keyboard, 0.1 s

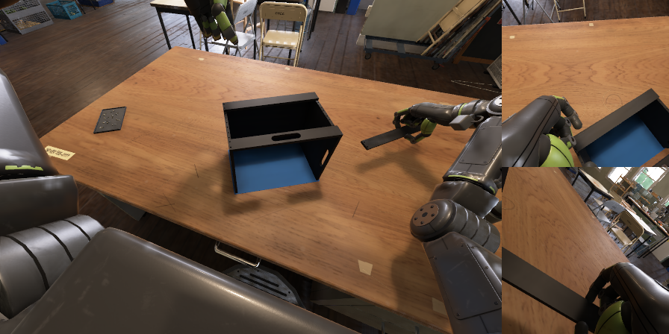R 473 414 438, -9 99 14, -35 -16 92, 16, tips 17 25 107, 17 66 109, 6 45 62, -10 43 56, -22 42 50. L -29 156 412, 39 85 -35, 2 -39 -92, 29, tips 16 -17 107, 16 -78 108, 6 -44 74, -10 -40 66, -21 -39 60. Base. Camera 505, 0 81 59, 100 0 0

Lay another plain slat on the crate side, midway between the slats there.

R> a16 r15 w6 i3 q3 j2 x15 L> d15 r4 k4 q2 l3 x1
